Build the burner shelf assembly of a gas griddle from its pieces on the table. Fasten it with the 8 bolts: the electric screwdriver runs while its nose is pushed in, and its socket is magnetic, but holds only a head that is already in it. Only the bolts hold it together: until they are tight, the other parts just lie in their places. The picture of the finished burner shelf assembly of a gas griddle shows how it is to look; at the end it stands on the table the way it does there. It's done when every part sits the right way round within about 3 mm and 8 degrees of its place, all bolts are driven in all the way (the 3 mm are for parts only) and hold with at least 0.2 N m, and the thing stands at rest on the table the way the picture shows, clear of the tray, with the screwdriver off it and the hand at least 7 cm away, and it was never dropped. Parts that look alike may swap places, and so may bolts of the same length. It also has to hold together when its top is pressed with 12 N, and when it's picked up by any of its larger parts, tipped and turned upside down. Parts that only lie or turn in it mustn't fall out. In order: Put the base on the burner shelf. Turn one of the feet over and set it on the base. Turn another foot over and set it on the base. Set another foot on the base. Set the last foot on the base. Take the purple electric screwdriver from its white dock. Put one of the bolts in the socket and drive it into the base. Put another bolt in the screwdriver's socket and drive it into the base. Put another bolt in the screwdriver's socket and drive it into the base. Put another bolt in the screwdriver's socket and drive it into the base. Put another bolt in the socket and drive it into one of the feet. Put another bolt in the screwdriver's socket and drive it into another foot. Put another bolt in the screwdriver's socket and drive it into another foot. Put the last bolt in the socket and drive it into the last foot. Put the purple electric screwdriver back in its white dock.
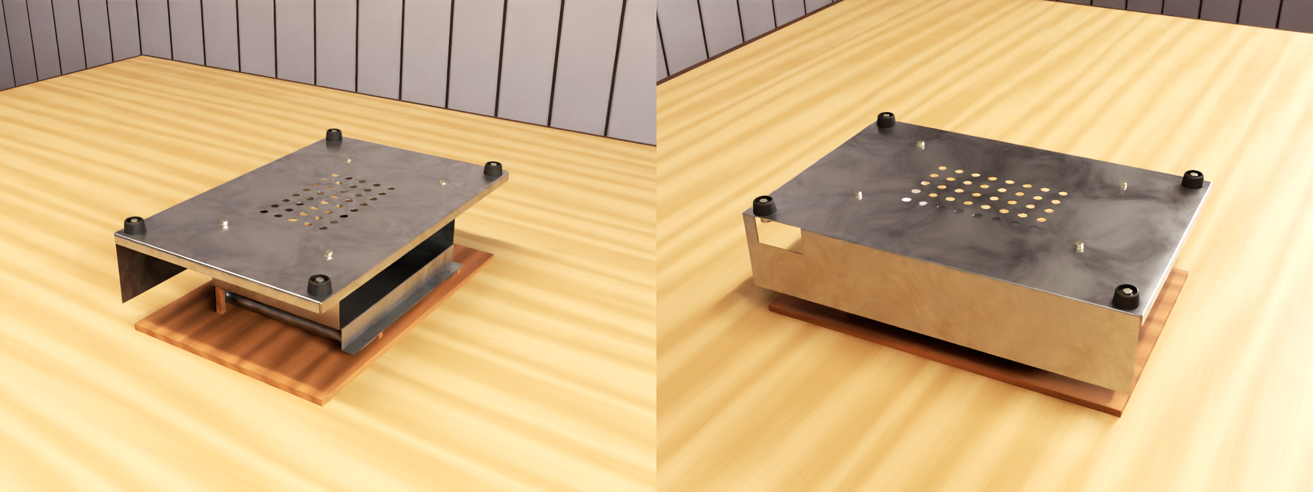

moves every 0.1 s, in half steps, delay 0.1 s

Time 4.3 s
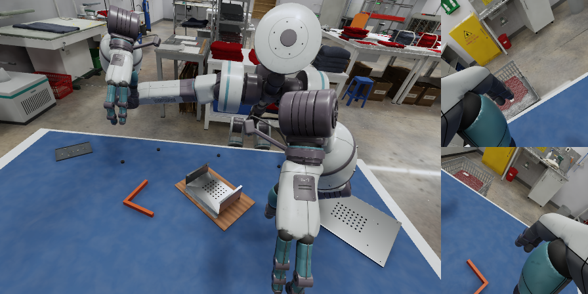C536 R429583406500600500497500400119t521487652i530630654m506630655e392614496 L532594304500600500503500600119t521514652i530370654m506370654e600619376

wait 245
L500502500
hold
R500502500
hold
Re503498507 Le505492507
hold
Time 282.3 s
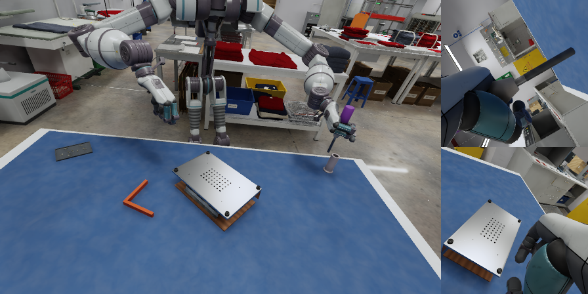C536 R450605426500600500572500430015t524533634i526582636m509555593e348562518 L641600423579508439561496579000t547426630i529453586m507454585e644566586

B501466473
B500464472
B500462471
B500461470
B500460470
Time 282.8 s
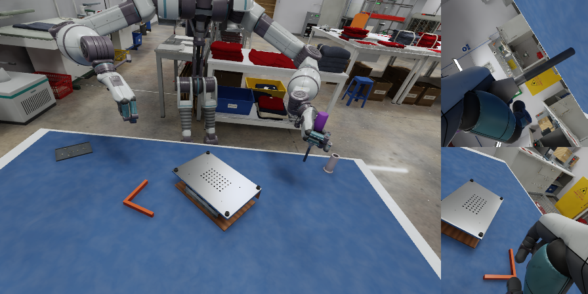C536 R416605425500600500564500423015t524533634i526582636m509555593e323562526 L605600402573508432569496573000t547426630i529453586m507454585e624566564

B500460469
B501459469
B501459469
B500460470
L500498502 B500461470
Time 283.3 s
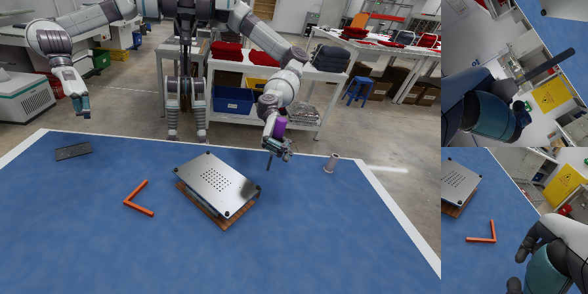C536 R376605426500600500555500417015t524533634i526582636m509555593e296562537 L562600383565508424576496564000t547426630i529453586m507454585e600566542

B500462470
B500463471
B500465473
B501467475
B501469477
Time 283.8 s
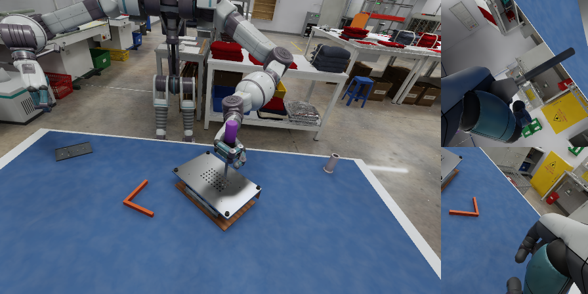C536 R340605433500600500546500411015t524533634i526582636m509555593e272562552 L520600370556508418583496556000t547426630i529453586m507454585e574566524

B501471478
Lm501490486 B500474480
B500477482
B500481485
B501484488
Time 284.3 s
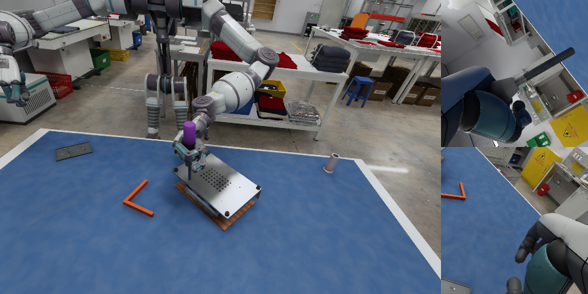C536 R317605438500600500540500408015t524533634i526582636m509555593e255562563 L493600363551508414586496550000t547426630i529453586m508454585e554566512

B501487490
B500490493
B500494496
Lm500490487
hold
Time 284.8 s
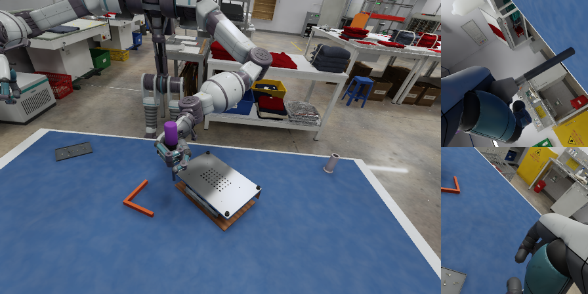C536 R306605442500600500537500407015t524533634i526582636m509555593e248562568 L479600361548508412588496548000t547426630i529453586m508454585e546566508

Li501492482
hold
hold
hold
Lm500490486
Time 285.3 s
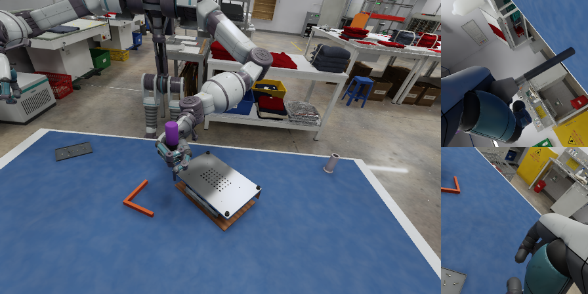C536 R306605442500600500537500407015t524533634i526582636m509555593e248562568 L480600361548508412588496547000t547427630i529453586m508454585e546566508

hold
hold
hold
hold
hold
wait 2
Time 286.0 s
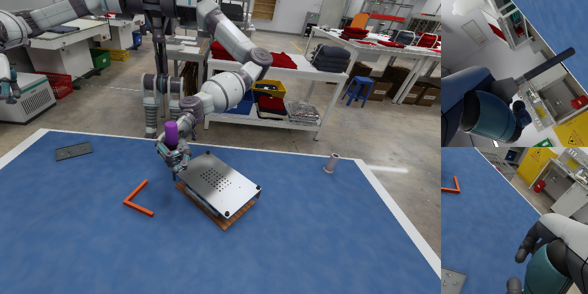C536 R306605442500600500537500407015t524533634i526582636m509555593e248562568 L479600361548508412588496547000t547427630i529453586m508454585e546566508

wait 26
Lm499490485
hold
hold
Lt499493496
Lm500490486
Lt499496498
hold
hold
hold
Lt499493496
hold
Lt499496498m501490486
hold
hold
hold
hold
Lm500490486
hold
Li500491482
hold
hold
hold
hold
Li501491482
hold
hold
hold
hold
hold
hold
hold
hold
hold
hold
Lm500490487
hold
hold
R508504503t500503500i501496500
R523512509t500505500i501495500 Li501491483
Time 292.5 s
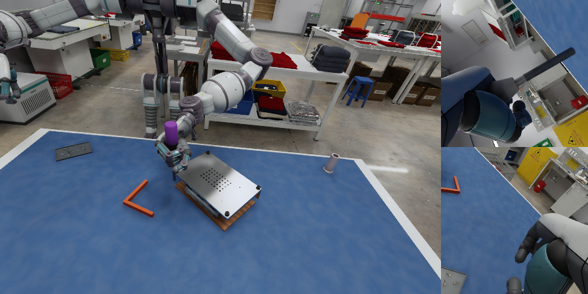C536 R306605442500600500537500407015t524534634i526582636m509555593e248562568 L479600361548508412588496547000t548427630i529453586m508454585e546566508

R538526516500502500500i501495500
R548544519i501495500
R552562520500502500500i500496500
R550576519500504500500t500502500i500497500
R544584517t500503500
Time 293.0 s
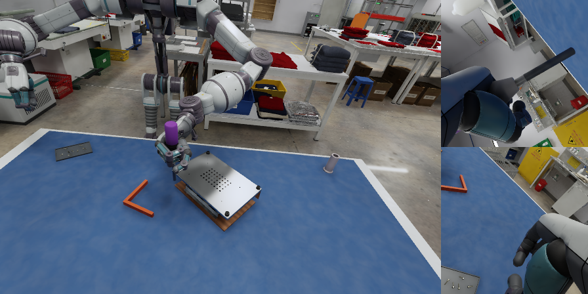C536 R317616446500600500536500407006t524539634i527574636m509555593e250568569 L479600361548508412588496547000t548427630i529453586m508454585e546566508

R538588514500504500500t500504500
R532590513500504500500t500501499i500498499m500500499
R529592512498506500500t500502498i500496498m500499496
R529590512t500501500i500501500m500500501
R525582512500504500500t500501500i500502501
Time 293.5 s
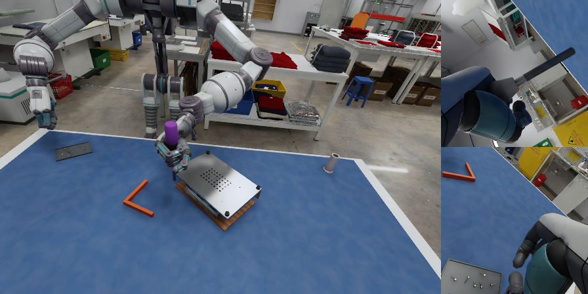C536 R325637449500600500532500405001t524542633i527572635m509554591e257581571 L479600361548508412588496547000t548427630i529453586m508454585e546566508

R521568509500504500500
R517558509
R512538504498502502500
hold
R500504502
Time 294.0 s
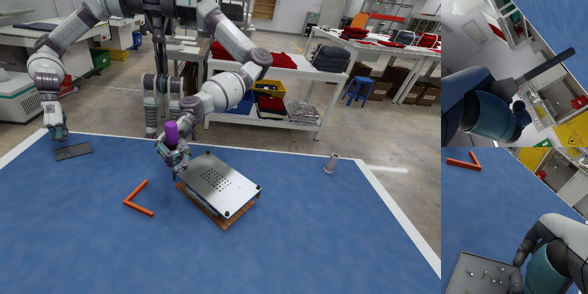C536 R331654451500600500529500404001t525543633i527574636m509555593e263590573 L479600361548508412588496547000t548427630i529453586m508454585e546566508

hold
hold
hold
Lm500490486
hold
hold
hold
hold
hold
hold
hold
hold
hold
Li502491483
hold
hold
Li501491483
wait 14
Li500491483
hold
Lm501490486
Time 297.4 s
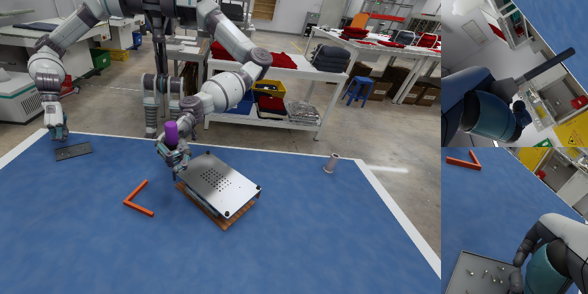C536 R331655451499600500529500404001t525543633i527574636m509555593e263591574 L479600361548508412588496547000t548427630i529453586m507454585e546566508

hold
Li501491483
hold
hold
hold
Lm500490486
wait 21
Lm500490486
hold
hold
hold
Li502491484
hold
hold
hold
Li501491484
hold
hold
hold
hold
hold
hold
hold
hold
hold
hold
Li500491484
hold
hold
hold
hold
hold
hold
Li501491484
hold
hold
hold
hold
hold
hold
hold
hold
hold
hold
hold
Li502491484
hold
hold
hold
hold
hold
Li501491484
hold
hold
hold
hold
hold
hold
hold
hold
hold
Li500491484
hold
hold
hold
hold
hold
hold
Li501491484
hold
hold
hold
hold
hold
hold
hold
hold
Li502491484
hold
hold
hold
hold
hold
Li501491484
hold
hold
hold
hold
hold
hold
hold
hold
hold
hold
hold
Li500491484
hold
hold
hold
hold
hold
Li501491484
hold
R502500500500510500500
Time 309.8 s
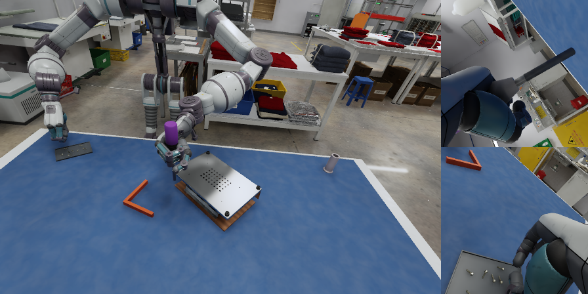C536 R331655451499600500529500404001t525543633i527574636m509555593e263591574 L479600361548508412588496547000t548427630i529453586m508454585e546566508

R502500500500522500500
R504500503500534500500
R506498503500546500500
R508500503500554500500
R508500503500560502500
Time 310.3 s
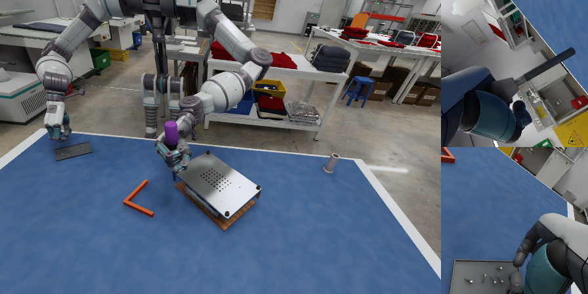C536 R331655451500600500502500400001t525543633i527574636m509555593e269598576 L479600361548508412588496547000t548427630i529453586m508454585e546566508

R508500503500562502500
R508500503500564502500 Li502491484
R508500503502562502500e580562481
R510500503502562502500
R508500503501562504500
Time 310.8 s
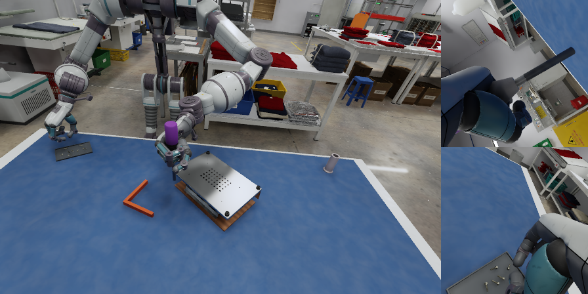C536 R333655452501600500449501414001t524543633i527574636m509555593e287615576 L479600361548508412588496547000t548427630i530453586m508454585e546566508

R510500503501564504500
R510498503501564504500e586540462
R510500503502562502500 Li501491484
R512500504502562502500
R513502506502562502500
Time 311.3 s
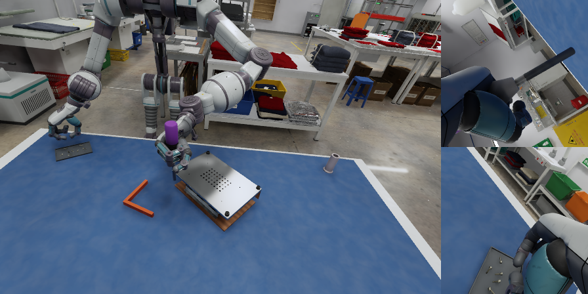C536 R335655453501600500411501455001t524543633i527574636m509555593e309627569 L479600361548508412588496548000t548427630i529453586m508454585e546566508

R514500504502554502500e596528465
R512498502500542502500e624532482
R512500504502534502500e645532493
R513500506502532502500e644522495
R515500508501530504500e631512491
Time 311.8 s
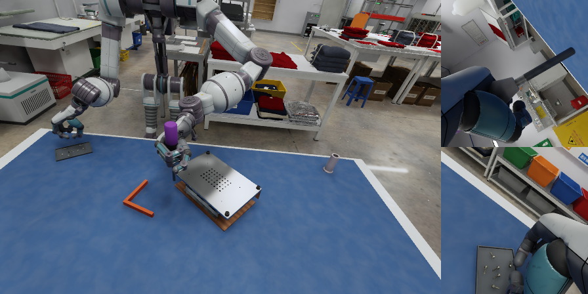C536 R337655454501600499400501492001t524543633i527574636m509555593e339635564 L479600361548508412588496547000t548427630i529453586m508454585e546566508

R513500506501522504500e596504494
R507502505
hold
hold
hold
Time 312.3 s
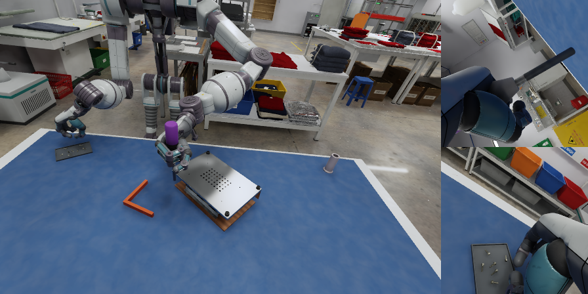C536 R340654455500600500400500507001t524543633i527574636m509555593e358636562 L480600361548508412588496547000t548427630i529453586m508454585e546566508

hold
Li500491484
hold
R500500500
hold
Lm500490487
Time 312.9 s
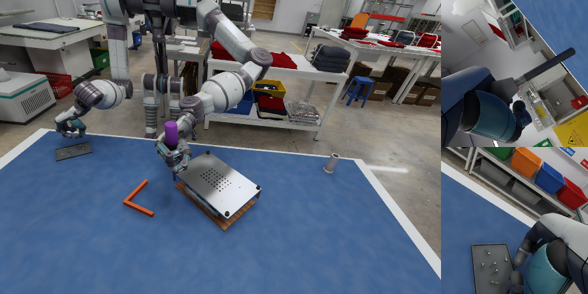C536 R340655455500600500400500507001t524543633i527574636m509555593e358636562 L479600361548508412588496547000t548427630i529453586m508454585e546566508

Li501491484
hold
hold
hold
hold
hold
hold
hold
hold
Li502491484
hold
hold
hold
hold
hold
hold
Li501491484
hold
hold
hold
hold
Lm500490486
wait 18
Li500490484
hold
hold
hold
hold
Li501491484
hold
hold
Lm501490487
Li502491484
hold
hold
hold
hold
hold
hold
hold
hold
Li501491484m500490486
hold
hold
hold
hold
hold
hold
hold
hold
hold
Li500490484
Lm500490486
hold
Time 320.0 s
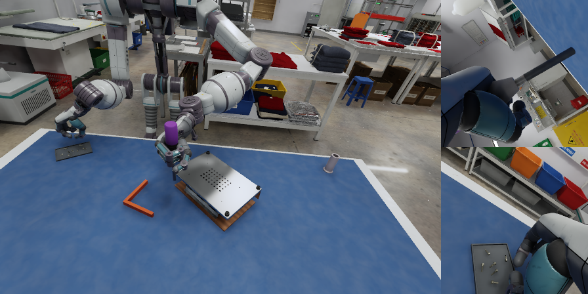C536 R340655455500600500400500507001t524543633i527574636m509555593e358636562 L479600361548508412588496547000t548427630i529453586m508454585e546566508

hold
hold
hold
Li501491484
hold
hold
Li502491484
hold
hold
hold
hold
hold
hold
hold
Lm500490487
hold
Li501490484
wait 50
R500510500498500502500
R500526500495500503500
R502546500491500507500
R502564498488500510500
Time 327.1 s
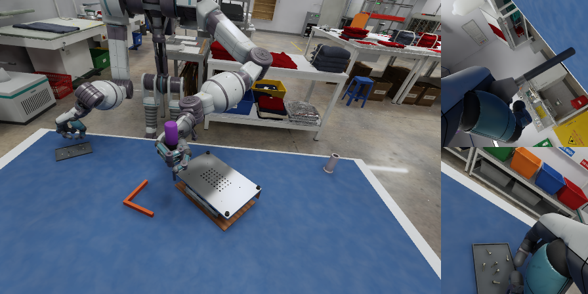C536 R340657455498600499400499507001t524543633i527574636m509555593e358637564 L479600361548508412588496547000t548427630i529453586m508454585e546566508

R502568498489500508500
R500556500493500505500
R500538500496500501500
R500524500
R500512502e493502505
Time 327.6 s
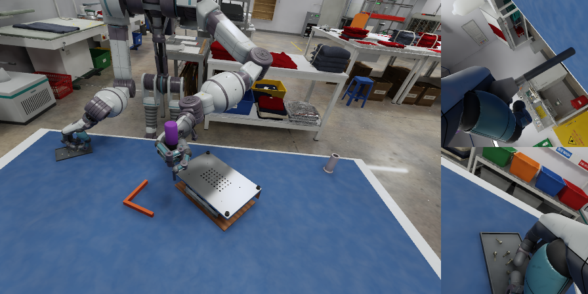C536 R340671455493599492400494508001t524543633i527574636m509555593e360638570 L479600361548508412588496547000t548427630i529453586m508454585e546566508

R500504502
hold
hold
hold
hold
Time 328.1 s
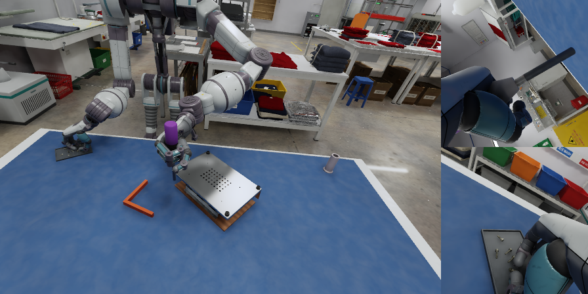C536 R340673455493599492400494508001t524543633i527574636m509555593e359638571 L479600361548508412588496547000t548427630i529453586m508454585e546566508

hold
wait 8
R500502500
R500504500
R500504500
R500506502i500499500
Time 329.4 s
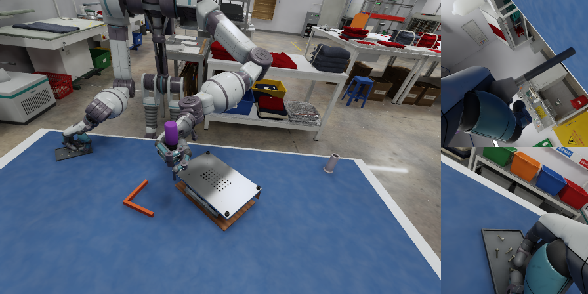C536 R340673455493599492400494508001t524543633i527574636m509555593e359638571 L479600361548508412588496547000t548427630i529453586m508454585e546566508

Rt500503501i500496500
R500504502t499504501i500495500
R500504500i500495500
Rt500503501i501495500
Rt500503501
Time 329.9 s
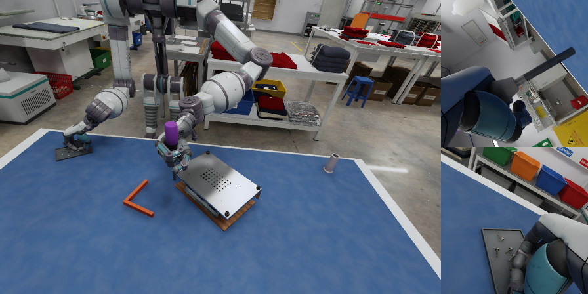C536 R340673455493599492400494508000t524547633i527569635m509555593e359638571 L479600361548508412588496547000t548427630i529453586m508454585e546566508

hold
Rt500499500
Rt500501499i500497499m500500498
Rt500502499i500496498m500499496
Re568498508
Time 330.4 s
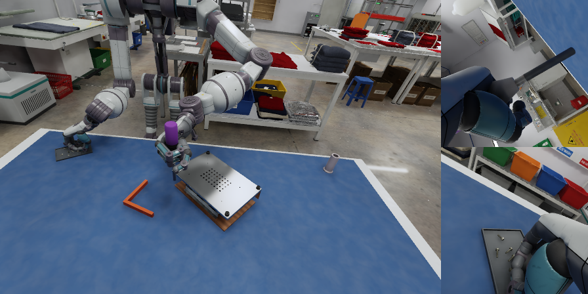C536 R340673455493599491400494508000t524549633i528566635m509555593e359638571 L479600361548508412588496547000t548427630i529453586m508454585e546566508

Rt501502499m500500496
R504504503m500500496
Rm500500496
Rm500500496
hold
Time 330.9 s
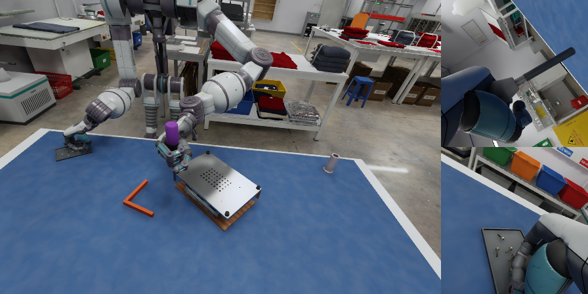C536 R340673455493599492400494508000t524549632i528565635m509554586e367638572 L480600361548508412588496547000t548427630i529453586m508454585e546566508

Rm500501498
hold
hold
hold
hold
hold
